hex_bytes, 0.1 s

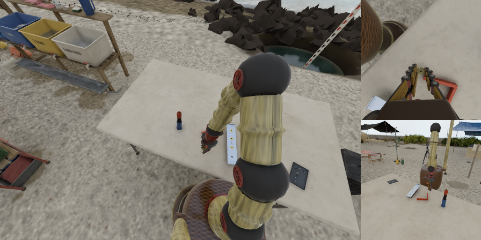R 166 895 327, -4 100 -2, -49 0 87, 21. Base. Camera 961, 0 85 53, 100 0 0

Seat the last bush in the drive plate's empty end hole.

7AD7BA7EC80A8138DDDE8800800800
